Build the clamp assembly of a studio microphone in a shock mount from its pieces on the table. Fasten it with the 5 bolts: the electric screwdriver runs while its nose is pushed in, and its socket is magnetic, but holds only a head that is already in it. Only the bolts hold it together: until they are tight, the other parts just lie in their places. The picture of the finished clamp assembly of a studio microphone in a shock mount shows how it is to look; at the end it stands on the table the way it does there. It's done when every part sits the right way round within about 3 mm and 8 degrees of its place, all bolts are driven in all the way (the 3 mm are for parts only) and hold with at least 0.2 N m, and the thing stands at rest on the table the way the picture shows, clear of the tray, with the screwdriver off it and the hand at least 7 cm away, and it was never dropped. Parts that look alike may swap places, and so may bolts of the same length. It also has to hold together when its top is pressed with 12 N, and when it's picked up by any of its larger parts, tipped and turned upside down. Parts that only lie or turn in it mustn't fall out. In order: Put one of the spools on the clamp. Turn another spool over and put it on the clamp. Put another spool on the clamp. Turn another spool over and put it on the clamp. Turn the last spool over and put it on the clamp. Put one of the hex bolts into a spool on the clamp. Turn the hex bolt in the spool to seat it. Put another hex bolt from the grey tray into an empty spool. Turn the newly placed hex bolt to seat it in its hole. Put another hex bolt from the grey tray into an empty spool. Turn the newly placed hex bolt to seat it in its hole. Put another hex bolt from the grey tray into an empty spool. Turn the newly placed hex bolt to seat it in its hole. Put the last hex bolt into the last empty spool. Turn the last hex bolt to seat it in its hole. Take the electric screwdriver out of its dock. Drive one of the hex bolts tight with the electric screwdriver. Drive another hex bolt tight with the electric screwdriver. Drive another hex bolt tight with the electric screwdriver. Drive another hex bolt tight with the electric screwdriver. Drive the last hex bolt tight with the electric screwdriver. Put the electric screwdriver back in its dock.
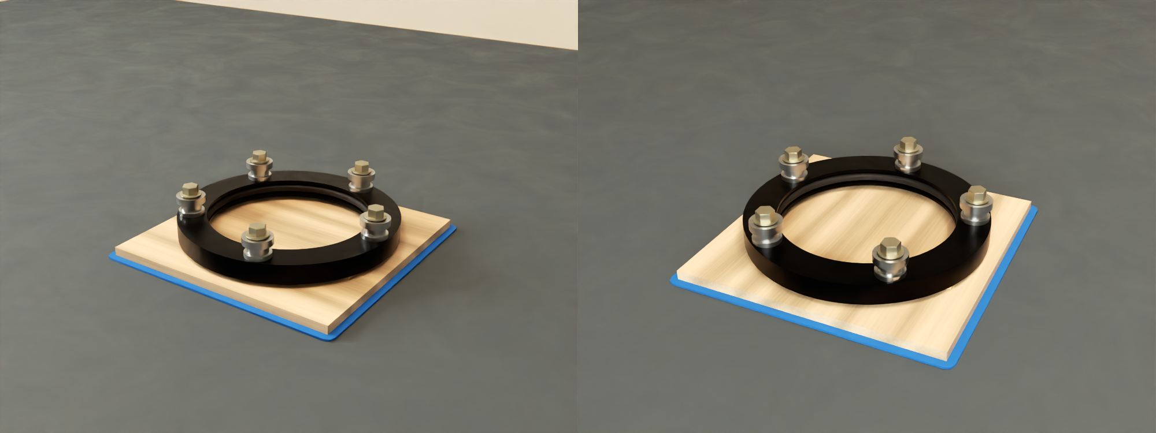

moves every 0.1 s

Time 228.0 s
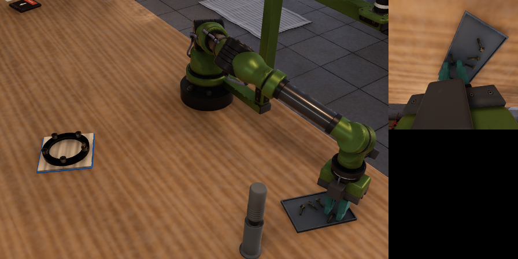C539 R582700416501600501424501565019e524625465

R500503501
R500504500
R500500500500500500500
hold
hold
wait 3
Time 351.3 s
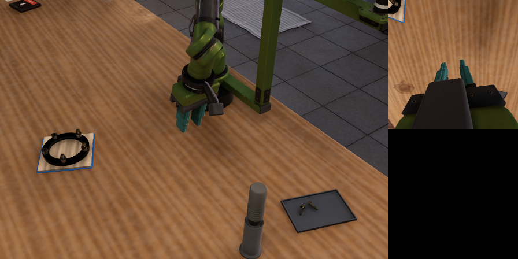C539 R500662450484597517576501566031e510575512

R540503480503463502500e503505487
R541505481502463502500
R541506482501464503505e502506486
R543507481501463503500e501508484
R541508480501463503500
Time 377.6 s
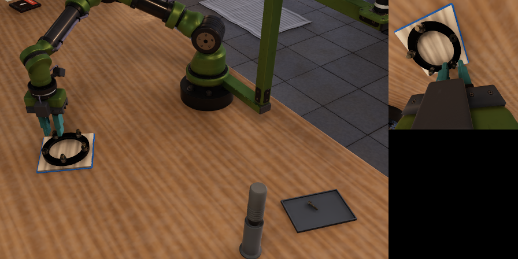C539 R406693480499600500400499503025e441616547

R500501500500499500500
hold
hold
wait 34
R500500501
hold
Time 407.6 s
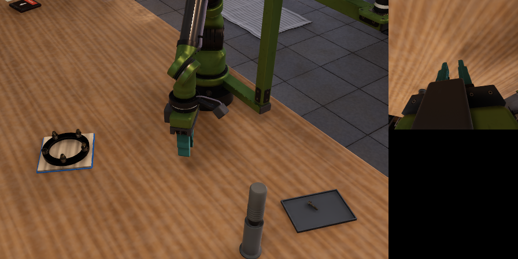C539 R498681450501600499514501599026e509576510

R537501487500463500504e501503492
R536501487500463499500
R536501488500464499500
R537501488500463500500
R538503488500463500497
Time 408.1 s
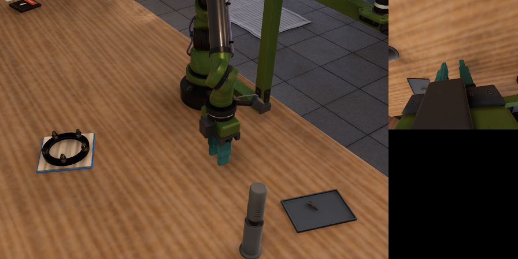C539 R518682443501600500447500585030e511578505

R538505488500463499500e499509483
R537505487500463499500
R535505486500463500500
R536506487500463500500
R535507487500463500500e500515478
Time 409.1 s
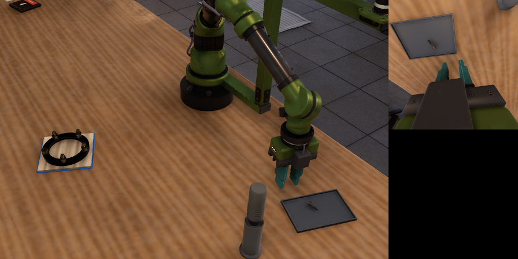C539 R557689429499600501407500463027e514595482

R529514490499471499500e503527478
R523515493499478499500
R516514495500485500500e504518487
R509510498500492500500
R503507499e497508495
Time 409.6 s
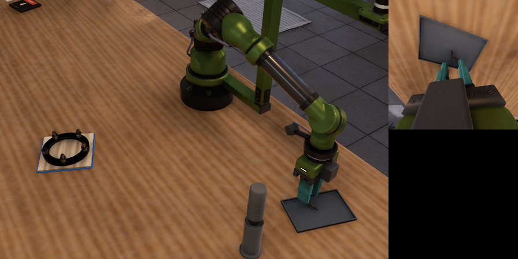C539 R568696426499600501427500432027e517606473

hold
R500501500500500500500
hold
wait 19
R500500499500500500497
R499501499500500500507
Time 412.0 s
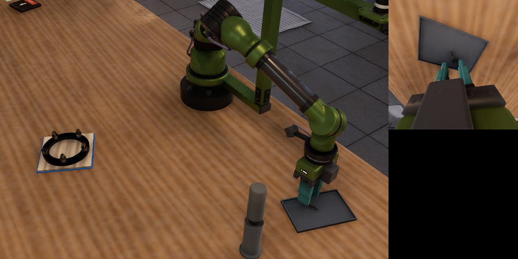C539 R568697425499600501427500431027e516607472

R499503499500500500490
R499505499
R500506499500501500495
R501506500
R501504500
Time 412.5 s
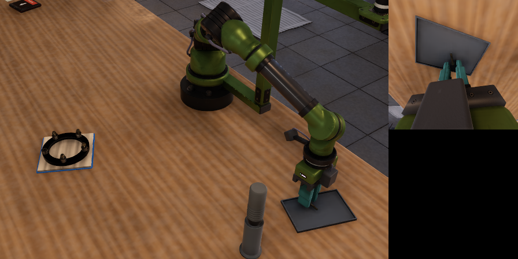C539 R568700425499600501427500432017e516609472

R501503500
R501503500
hold
R500500500
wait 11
R500500500500500500481
hold
hold
hold
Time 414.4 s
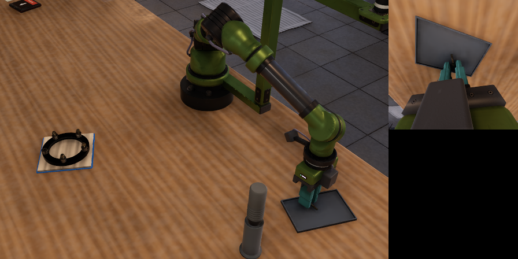C539 R568700425499600501427500432011e516609471

hold
hold
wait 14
R499498500
R498494501
R493489502501500501500
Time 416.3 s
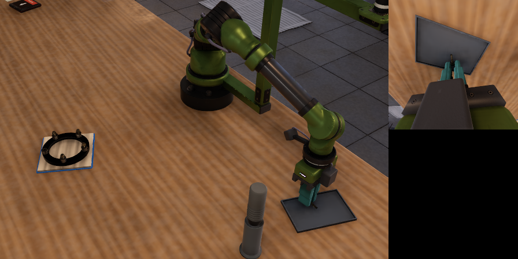C539 R567699426499600501427500432011e516608472

R486484504502500502500
R475482506504501503500
R464481509505502505500
R456483511506502506500
R451486512507502507500
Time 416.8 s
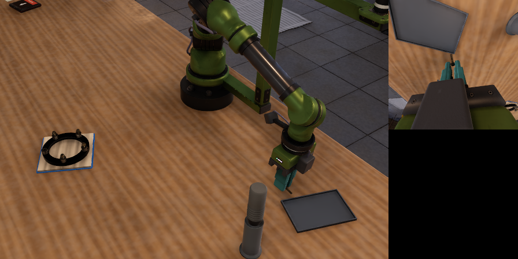C539 R550689430491599509425499434011e509600477

R448488512508502507500
R447488512509502507500
R447489514509502507500
R447490516508502507500
R447491516508502507500
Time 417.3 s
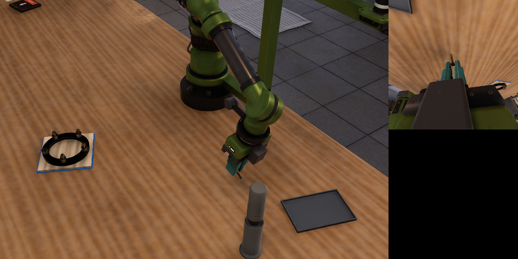C539 R521683437480595524423499437011e501594484

R445492516508502507500e484495509
R445494515509502507500
R445496514509502506500
R445497514508502506500
R445499514508502507500
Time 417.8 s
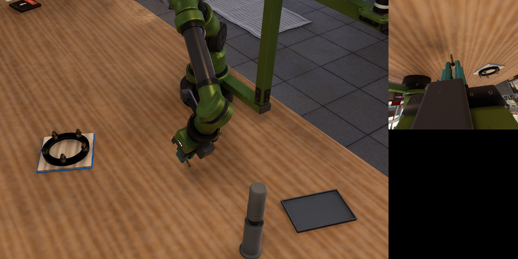C539 R492681445470587539420500440011e493592488

R445501513508502507500
R447503513509502507500
R448503513509502506500
R448502513508502506500
R447500513508502506500
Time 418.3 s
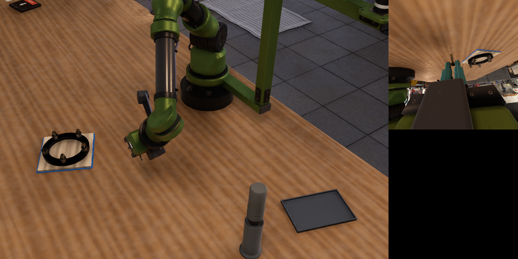C539 R463682452463576553418500443011e487595487

R446499513509501506500
R445499514509502506500
R446499514508502506500
R445498513508501506500
R443497512509501506500e483520493
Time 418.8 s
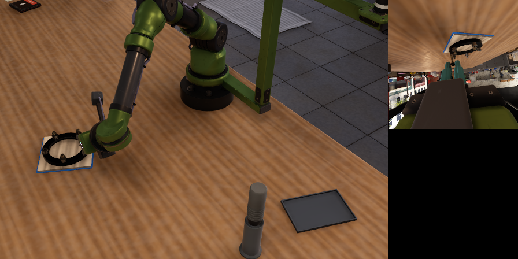C539 R433681459458562566416500446011e480602484

R444498512509502506500
R446501513509502506500
R450504512508501506500
R455506510507501505500
R464507508506501504500
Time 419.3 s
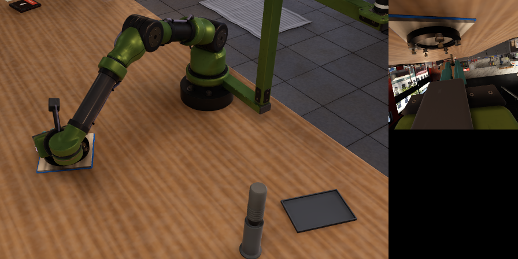C539 R406682466455547576414500450011e471617479

R474508507504501503500
R485508504502500502500
R494507501
hold
R500502500500500500500
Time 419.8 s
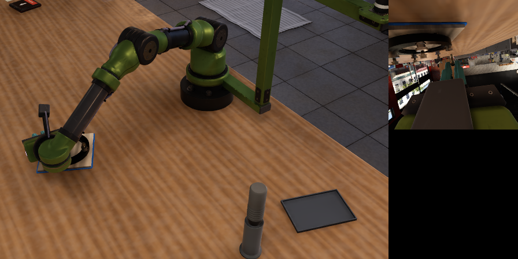C539 R401685467455544578413499450011e468625478

hold
hold
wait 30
R501502500
R501504501
R501505502
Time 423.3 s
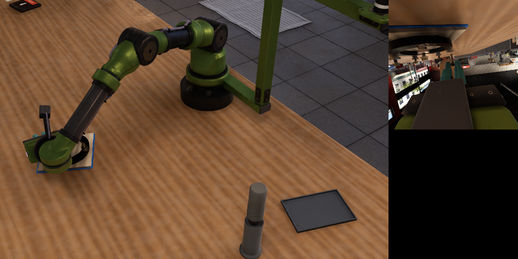C539 R401686467455544578413499450011e468625478

R500505501
R500504500
R500502500
R500503501
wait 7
R499502502
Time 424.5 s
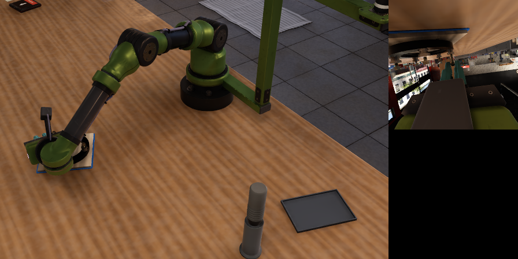C539 R401688467455543578413499450011e468626477

R499502503
R499502503
R500501502502500501500
R501500500505500503500
R501499498508500505500
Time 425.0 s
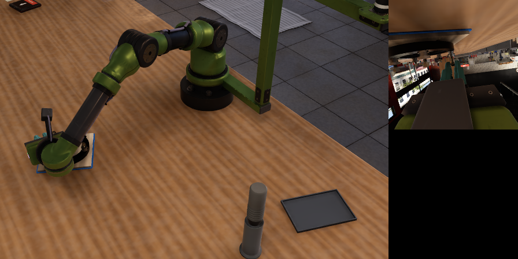C539 R401688468454541579413499450011e469627477

R501499497511500506500
R501499497512500507500
R502500497512500507500
R502500497510500506500
R501500497508500504500
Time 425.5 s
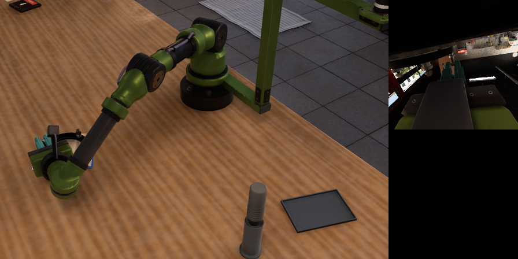C539 R402688467451518585413499450011e473640471

R500500498505500502500
hold
hold
hold
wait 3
R501501500
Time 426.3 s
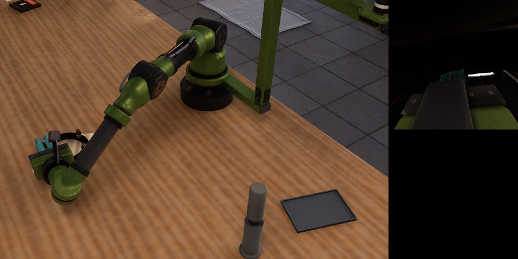C539 R402688466451513586413500450011e473644471

R501503501
R501504500
R500505500
R500504499
R500504500
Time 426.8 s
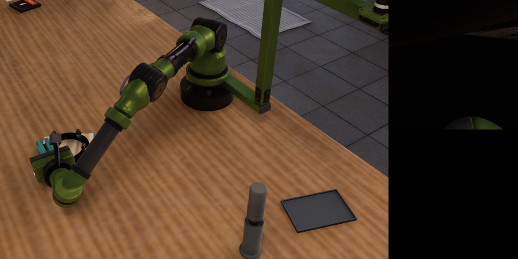C539 R402690466451513586413500450011e473645470

R500504500
R500504500
R500503499
hold
R500500500
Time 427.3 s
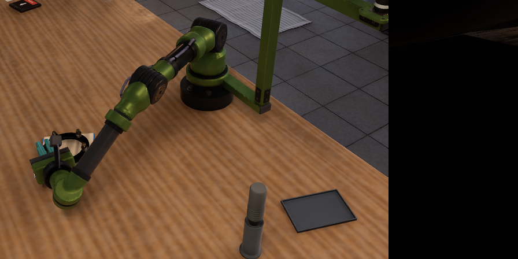C539 R402691466450513586413500450011e473647470

hold
hold
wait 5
R501500500
hold
R501501499
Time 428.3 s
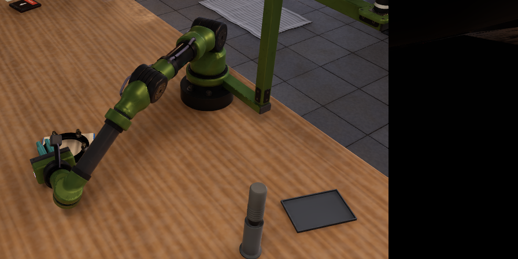C539 R402691466451513586413500450011e473646470

R500502499
R500502500
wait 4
R500502501500500500519
hold
hold
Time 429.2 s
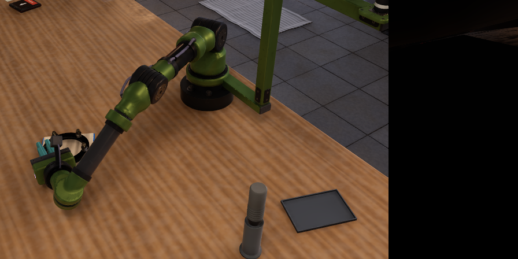C539 R402691466450513586413499450011e474647470

hold
hold
R502501501
hold
hold
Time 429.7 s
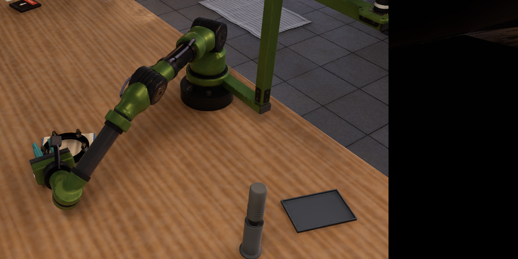C539 R402691466451513586413499450028e473647470

hold
hold
hold
hold
hold
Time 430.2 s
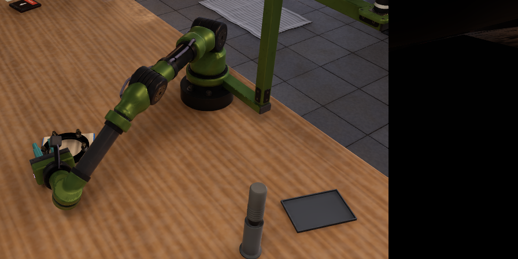C539 R402691466451513586413499450028e473648471

hold
hold
hold
hold
hold
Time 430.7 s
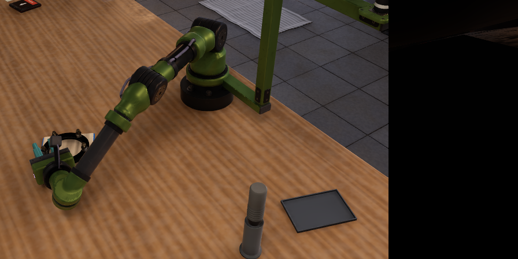C539 R402691466451513586413499450028e473648471

hold
hold
hold
hold
hold
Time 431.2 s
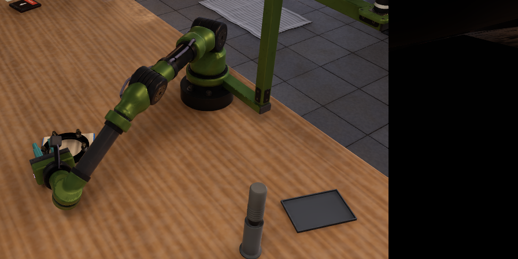C539 R402691466451513586413499450028e473648471

hold
hold
hold
hold
hold
